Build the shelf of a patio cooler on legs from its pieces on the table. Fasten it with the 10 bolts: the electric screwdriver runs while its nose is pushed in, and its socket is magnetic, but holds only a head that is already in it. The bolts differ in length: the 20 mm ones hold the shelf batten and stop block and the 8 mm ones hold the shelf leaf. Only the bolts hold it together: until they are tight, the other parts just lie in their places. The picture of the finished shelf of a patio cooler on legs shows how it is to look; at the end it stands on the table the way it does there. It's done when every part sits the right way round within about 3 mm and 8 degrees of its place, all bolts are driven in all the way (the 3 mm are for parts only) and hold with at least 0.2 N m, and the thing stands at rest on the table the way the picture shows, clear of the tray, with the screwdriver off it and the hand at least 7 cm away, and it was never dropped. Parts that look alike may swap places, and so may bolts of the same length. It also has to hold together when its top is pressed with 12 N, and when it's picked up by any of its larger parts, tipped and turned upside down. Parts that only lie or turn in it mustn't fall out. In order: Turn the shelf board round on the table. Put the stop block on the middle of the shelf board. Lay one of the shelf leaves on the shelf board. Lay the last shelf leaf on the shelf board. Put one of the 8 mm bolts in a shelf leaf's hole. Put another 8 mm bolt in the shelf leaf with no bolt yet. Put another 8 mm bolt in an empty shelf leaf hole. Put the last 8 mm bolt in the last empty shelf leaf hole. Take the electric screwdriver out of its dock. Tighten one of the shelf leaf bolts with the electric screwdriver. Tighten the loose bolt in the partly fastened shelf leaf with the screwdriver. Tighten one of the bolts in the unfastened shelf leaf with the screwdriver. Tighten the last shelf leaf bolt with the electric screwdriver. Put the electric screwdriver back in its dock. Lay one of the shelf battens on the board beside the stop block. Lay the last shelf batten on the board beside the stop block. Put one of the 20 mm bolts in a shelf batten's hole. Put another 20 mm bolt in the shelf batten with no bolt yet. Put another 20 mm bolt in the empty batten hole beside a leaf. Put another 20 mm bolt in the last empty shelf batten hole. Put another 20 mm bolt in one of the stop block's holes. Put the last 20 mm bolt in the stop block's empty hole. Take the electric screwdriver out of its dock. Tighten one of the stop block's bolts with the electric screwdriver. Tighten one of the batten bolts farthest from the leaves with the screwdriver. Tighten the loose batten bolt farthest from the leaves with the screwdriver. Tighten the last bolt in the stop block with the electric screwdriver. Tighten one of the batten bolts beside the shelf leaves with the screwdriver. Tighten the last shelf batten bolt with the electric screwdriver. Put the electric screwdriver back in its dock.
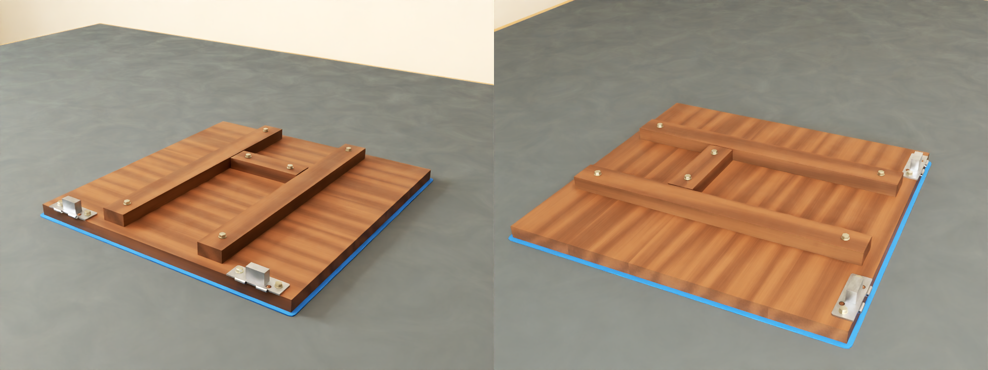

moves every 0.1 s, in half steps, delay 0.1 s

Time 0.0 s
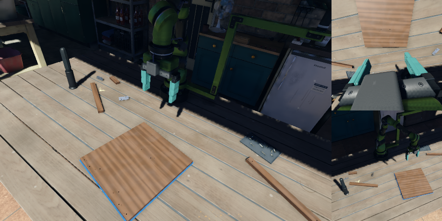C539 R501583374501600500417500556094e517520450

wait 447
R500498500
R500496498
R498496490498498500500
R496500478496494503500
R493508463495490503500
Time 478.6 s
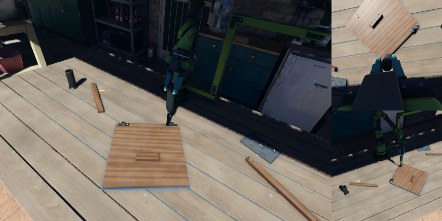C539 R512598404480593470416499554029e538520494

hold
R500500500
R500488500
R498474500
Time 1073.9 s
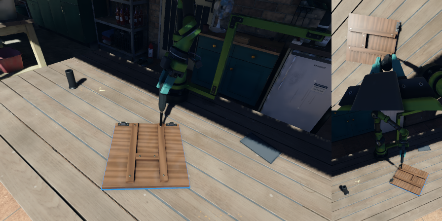C539 R503594399467593486460500592029e521516481

R500508500
hold
hold
hold
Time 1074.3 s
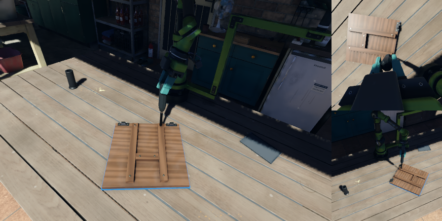C539 R503594399467593486460499592029e521516481

hold
hold
Re515500501
hold
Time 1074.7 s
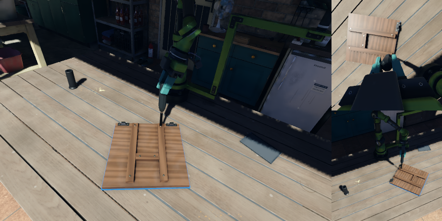C539 R503594399466593486460499592029e521516481

hold
hold
hold
R500506500
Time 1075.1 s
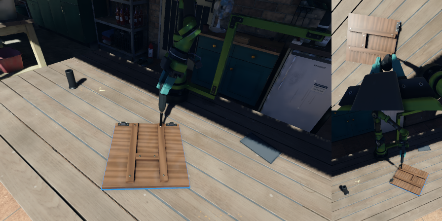C539 R503594399466593486460499592029e523516481

R500508500
hold
hold
hold
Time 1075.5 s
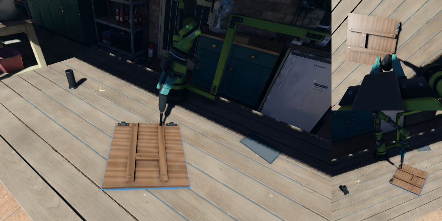C539 R503594399466593486460499592029e523516481

hold
R500506502
R500508502
hold
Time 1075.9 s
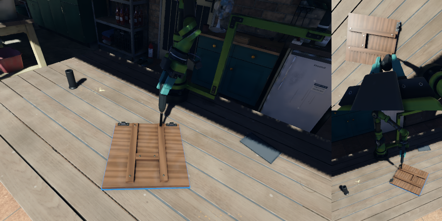C539 R503595399466593486460500592029e523516481

R498506500
hold
hold
R500506500
